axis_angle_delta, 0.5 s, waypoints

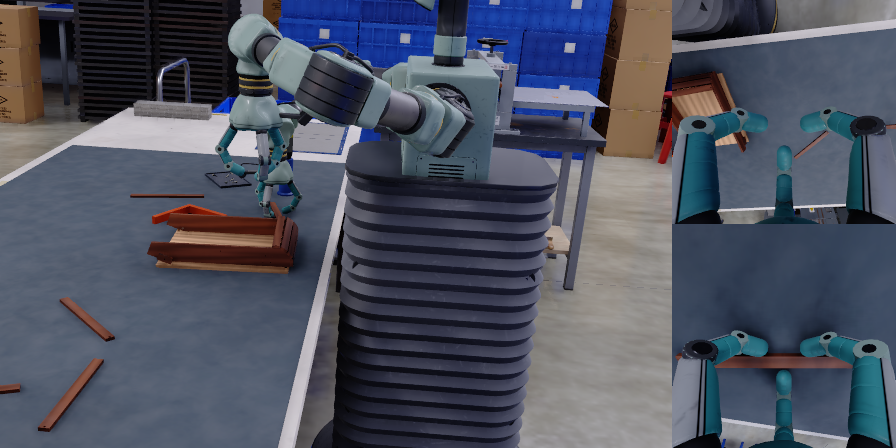R 421 -301 -1, 0 0 -100, -22 -98 0, 39, tips 0 -28 132, 24 14 132, -24 14 132. L 372 289 269, 0 0 -100, -42 91 0, 40, tips 0 28 133, 24 -14 133, -24 -14 133. Base. Camera 144 1613 652, 6 -94 -33, -100 -8 5

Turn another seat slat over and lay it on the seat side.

right position: 0.0 0.0 0.0; gripper: 2.2; thumb: 0.0 0.3 0.0; index: -0.5 -0.3 0.0; middle: 0.5 -0.3 0.0
left position: 0.0 0.0 0.0; rotation: -0.81 -0.58 -0.07 0.1; gripper: 4.0; thumb: 0.0 -0.1 0.0; index: 0.0 0.0 0.0; middle: 0.0 0.0 0.0
base: 0.0 0.0 0.0
